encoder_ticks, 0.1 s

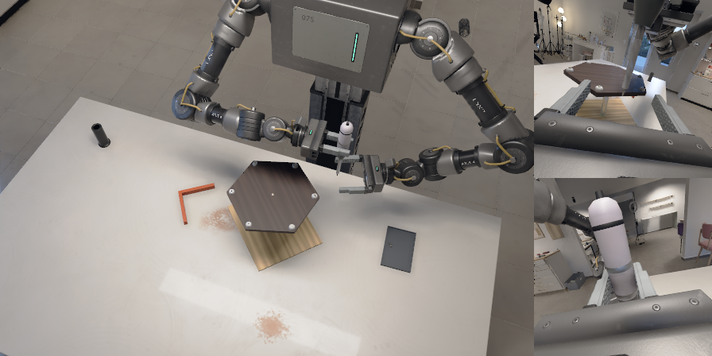R joints 43 21 -73 120 -19 -4 -128, 337 142 384, -9 100 0, 100 9 0, 34. L joints 37 59 -113 120 38 18 -145, 334 139 240, 43 -90 1, -90 -43 1, 100. Torso joints 866. Base. Camera 1138 277 1402, -50 -24 -83, -40 92 -3
2543,2286,1213,3412,1834,2003,591,34,2469,2717,766,3415,2479,2255,395,100,866,0,0,2048

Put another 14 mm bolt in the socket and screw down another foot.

2543,2286,1213,3413,1835,2002,591,0,2465,2735,764,3416,2480,2273,396,100,866,0,0,2048
